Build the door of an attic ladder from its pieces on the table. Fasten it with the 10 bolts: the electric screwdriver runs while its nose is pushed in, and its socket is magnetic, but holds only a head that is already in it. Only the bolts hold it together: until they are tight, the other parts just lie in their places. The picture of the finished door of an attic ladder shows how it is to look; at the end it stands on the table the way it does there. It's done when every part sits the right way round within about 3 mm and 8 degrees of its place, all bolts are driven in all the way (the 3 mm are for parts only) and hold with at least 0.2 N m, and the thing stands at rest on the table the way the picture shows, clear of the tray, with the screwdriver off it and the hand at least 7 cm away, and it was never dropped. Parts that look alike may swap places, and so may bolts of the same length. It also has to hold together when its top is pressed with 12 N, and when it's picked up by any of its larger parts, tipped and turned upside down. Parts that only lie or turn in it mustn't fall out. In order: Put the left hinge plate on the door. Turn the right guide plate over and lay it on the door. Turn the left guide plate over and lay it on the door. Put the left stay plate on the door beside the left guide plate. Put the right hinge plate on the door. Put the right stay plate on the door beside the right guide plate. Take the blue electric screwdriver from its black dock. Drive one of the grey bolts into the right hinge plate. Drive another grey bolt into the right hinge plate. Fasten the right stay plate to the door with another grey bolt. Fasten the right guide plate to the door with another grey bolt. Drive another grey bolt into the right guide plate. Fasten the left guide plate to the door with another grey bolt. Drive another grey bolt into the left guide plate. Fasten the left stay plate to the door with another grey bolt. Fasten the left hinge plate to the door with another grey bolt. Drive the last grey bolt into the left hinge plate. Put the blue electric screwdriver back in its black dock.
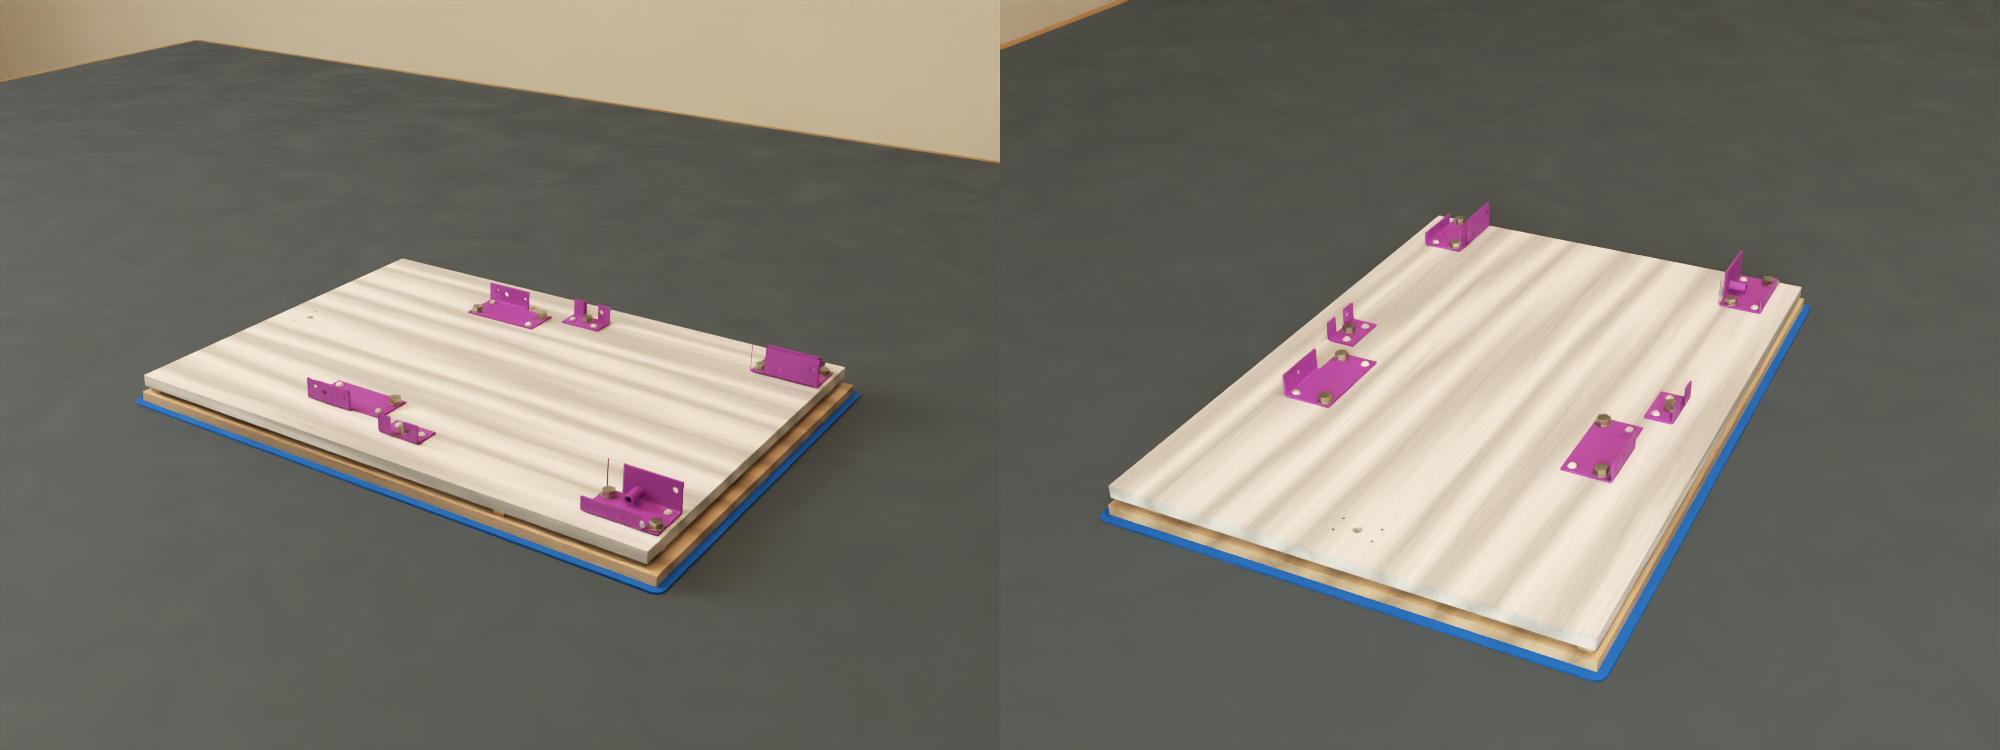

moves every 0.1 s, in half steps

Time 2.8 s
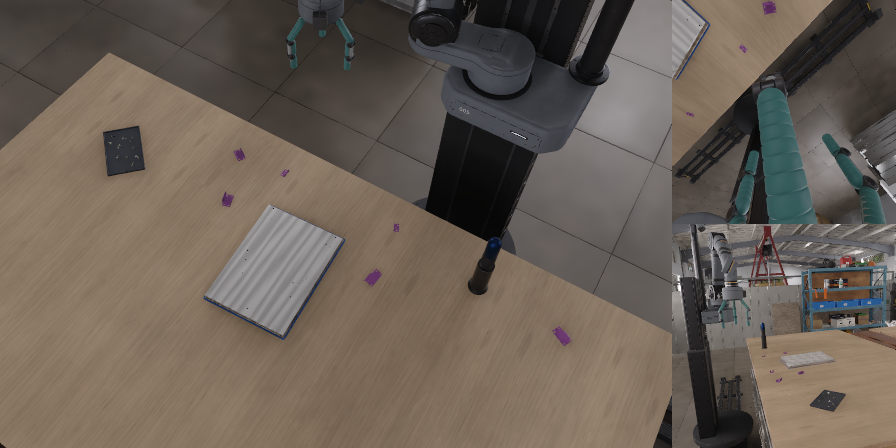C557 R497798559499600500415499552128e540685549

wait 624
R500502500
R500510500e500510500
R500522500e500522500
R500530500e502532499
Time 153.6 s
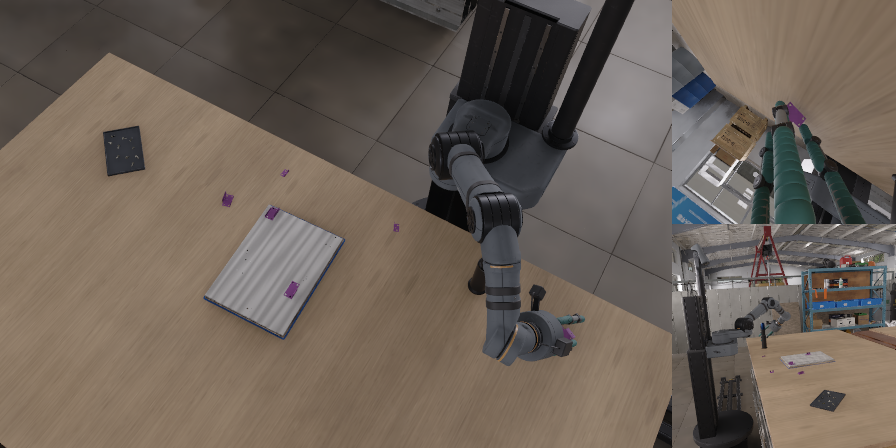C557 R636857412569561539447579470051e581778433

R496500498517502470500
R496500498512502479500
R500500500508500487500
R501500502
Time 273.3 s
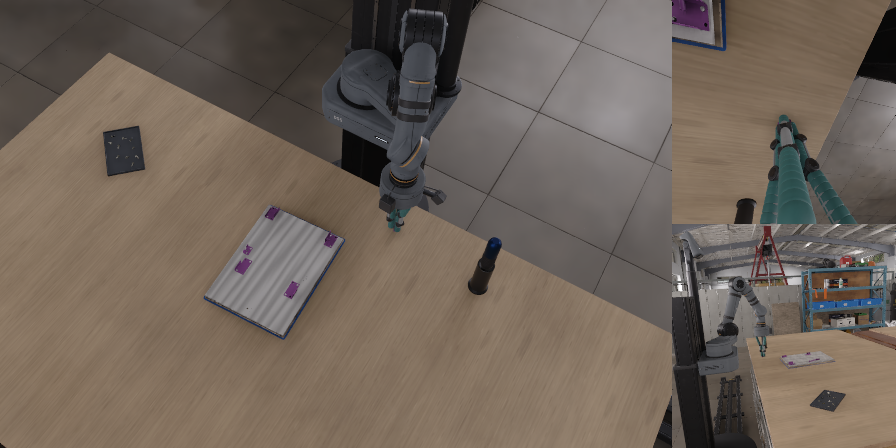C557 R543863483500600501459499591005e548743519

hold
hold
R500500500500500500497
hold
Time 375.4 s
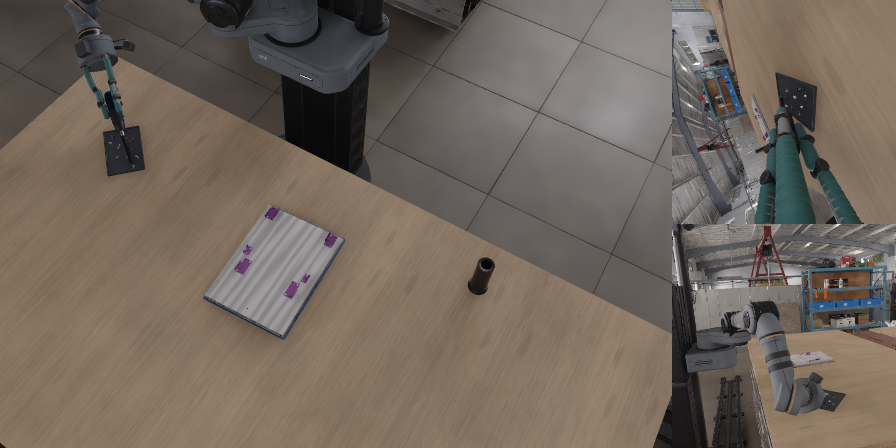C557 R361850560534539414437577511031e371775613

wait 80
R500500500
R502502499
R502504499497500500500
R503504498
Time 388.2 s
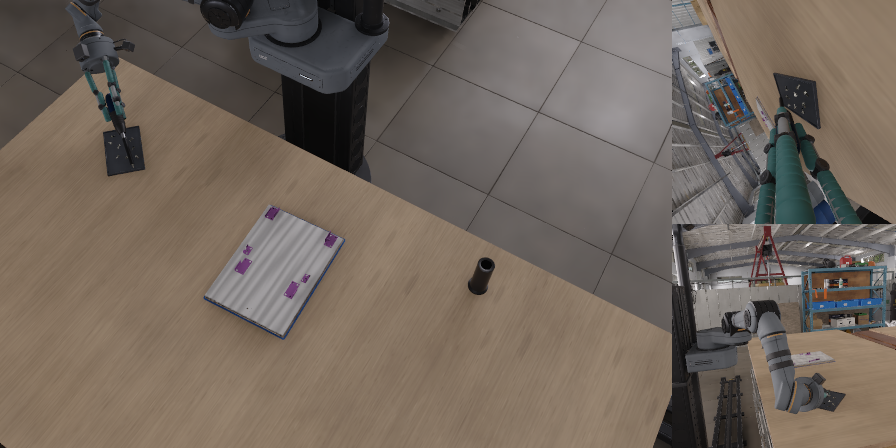C557 R362850558533539414449584518031e371774612

R498480507
R498482504
R500488503
hold
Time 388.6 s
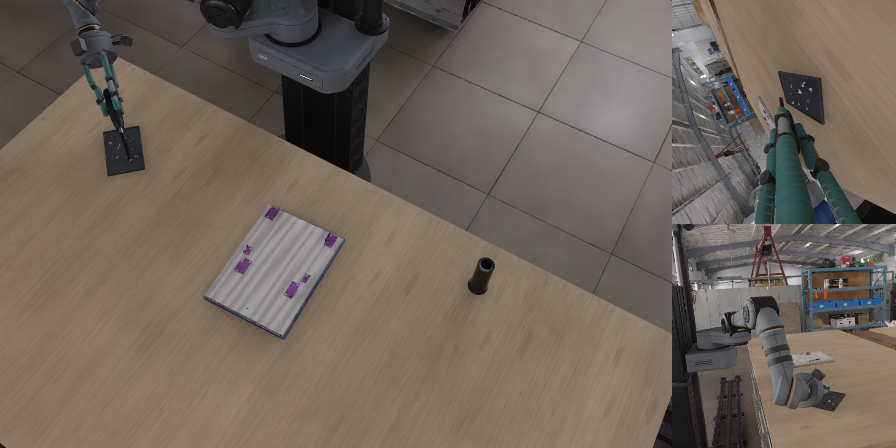C557 R362846559533539414449584518030e372771612

hold
R500498500
hold
hold
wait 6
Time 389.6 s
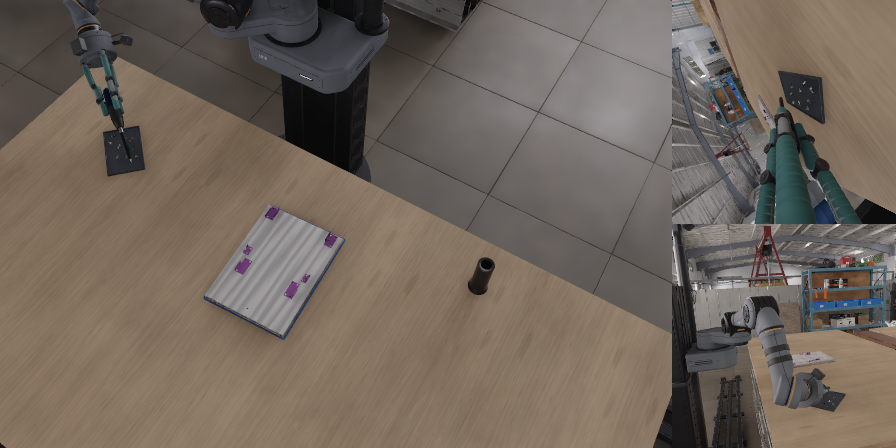C557 R362846559533539414449584518030e372771612

hold
hold
hold
hold
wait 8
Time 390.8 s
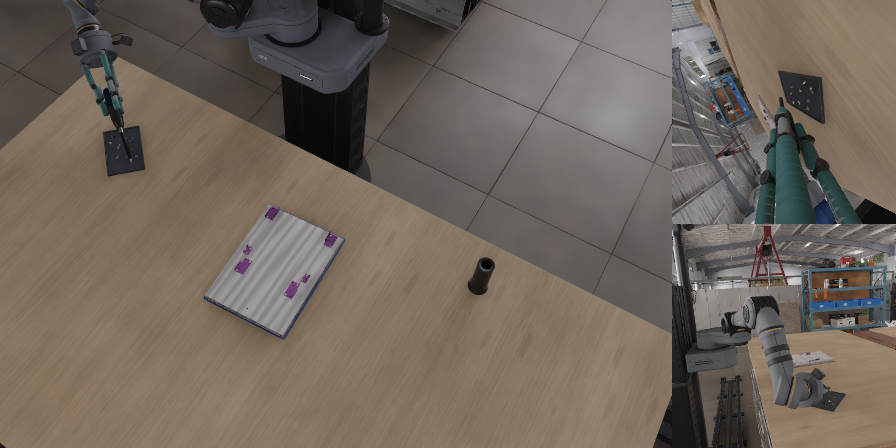C557 R362846559533539414449584518030e372771612

hold
hold
hold
hold
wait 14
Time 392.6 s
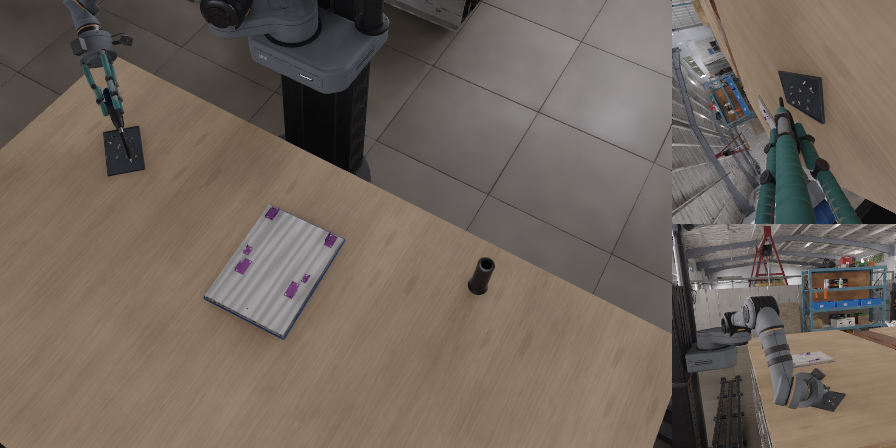C557 R362846559533539414449584518030e372771612

hold
hold
hold
hold
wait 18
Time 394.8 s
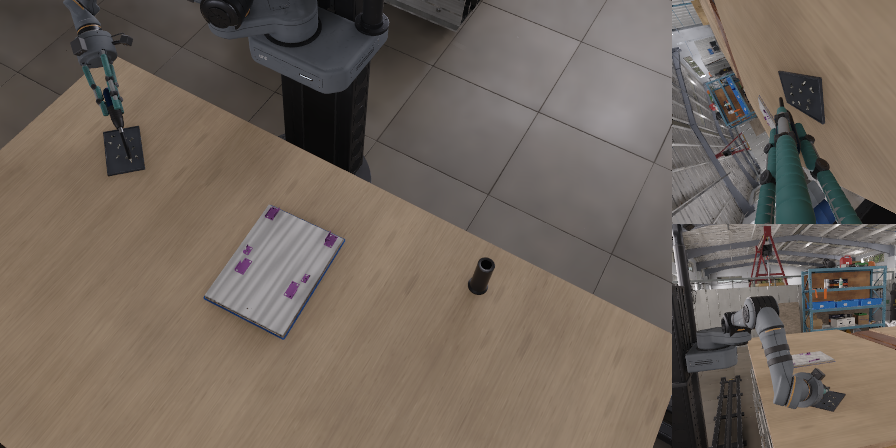C557 R362846559533539414449584518030e372771612

hold
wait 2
R500498500
R500494500
R502486499
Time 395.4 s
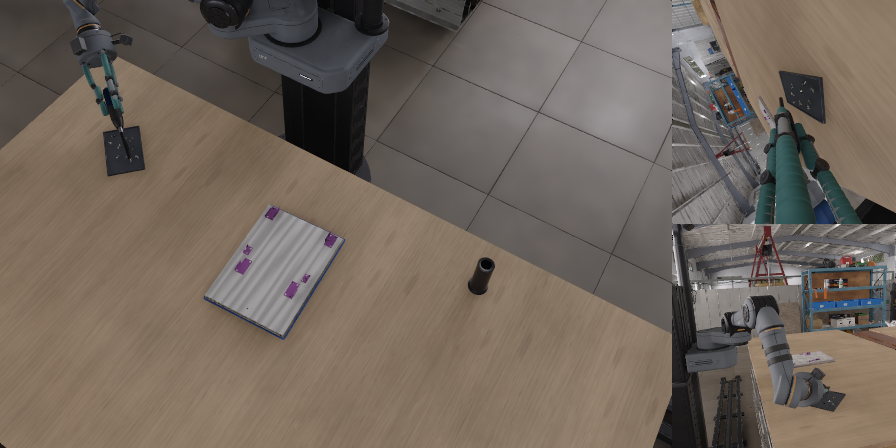C557 R362845559533539414449584518030e372771612

R503480498502500499500
R513474490504498499500
R526468478509494498500
R540464463515492496500
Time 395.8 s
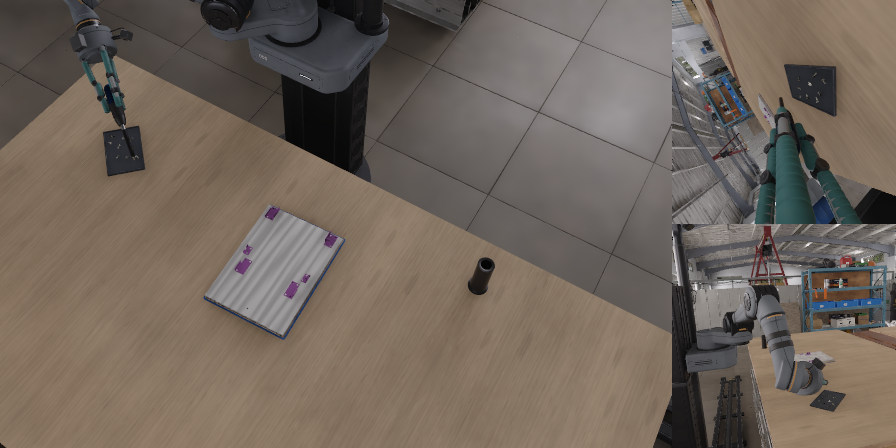C557 R366839556535544417449583522030e374763609

R555460449520490497500
R565460439522490496500
R569462436524488495500
R571462435526488495500
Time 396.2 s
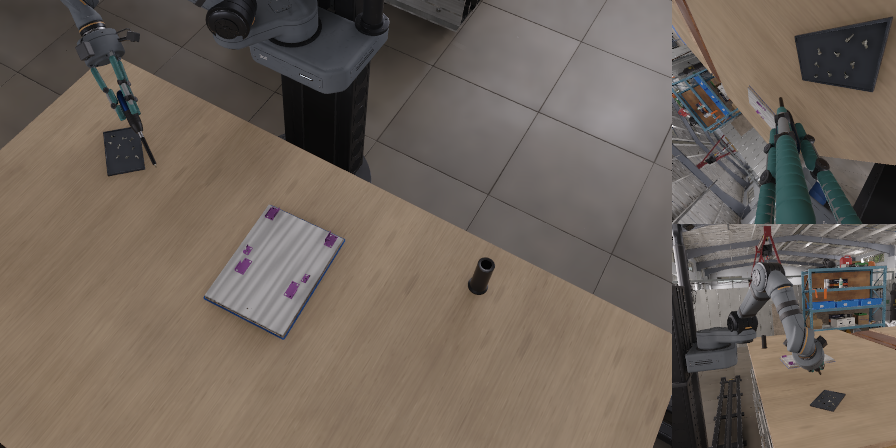C557 R380831543542557429449579533030e384746592

R573462433528488497500e573438408
R574464432526490498500
R577468435524492499500
R576470438525494504500
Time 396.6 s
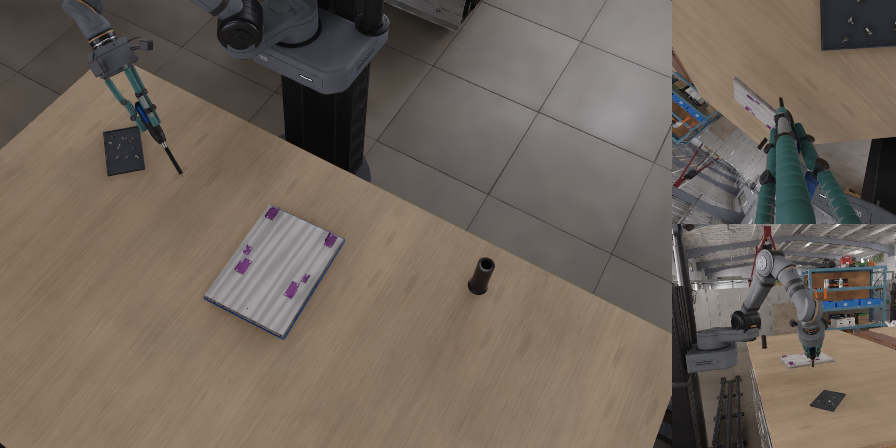C557 R396824528545570445446570546030e402732573

R577470440525494506500
R580472440525494506500
R580474443525494506500
R581476445524494509500
